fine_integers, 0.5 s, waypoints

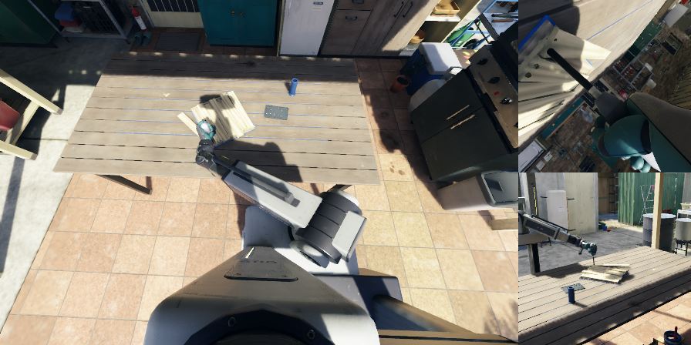R 558 421 157, 88 -47 -2, 46 88 -13, 0, tips 36 63 103, 19 31 73, 6 29 74, -9 26 70, -20 27 71. Base. Camera 10 174 884, 36 1 -93, 3 -100 0
55798,42144,15735,2884,15905,-4774,0,3572,6281,10294,1914,3142,7331,553,2884,7371,-861,2569,7032,-1996,2741,7112,0,0,0

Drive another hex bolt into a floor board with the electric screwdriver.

55634,42208,15660,2885,15906,-4705,0,3418,6429,10228,1989,3040,6720,551,2915,7084,-922,2857,5258,-1754,2655,4808,-2,-4,0
